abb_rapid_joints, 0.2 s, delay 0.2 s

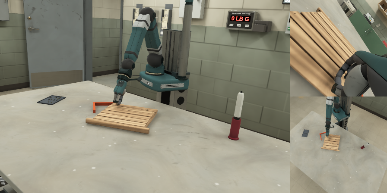R joints -40 25 122 -5 -10, 449 335 33, 8 -7 -99, 67 74 0, 0, tips 17 40 106, 19 53 107, 7 44 69. Torso joints 508. Base. Camera 905 1599 501, -42 -86 -29, -90 42 6
MoveAbsJ [-39.8,25.3,122.2,-5.0,-10.1], vmax, fine, tool0;
g_MoveTo 0.0;
Set_thumb [17.4,39.6,106.3];
Set_index [19.0,53.0,107.4];
Set_middle [6.8,44.0,69.4];
Set_torso [507.7];
Set_base [0.0,0.0,0.0];

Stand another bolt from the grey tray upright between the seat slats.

MoveAbsJ [-39.8,26.2,122.2,-5.8,-10.0], vmax, fine, tool0;
Set_thumb [17.5,40.6,105.7];
Set_index [19.0,52.1,106.4];
Set_middle [6.8,44.0,69.6];
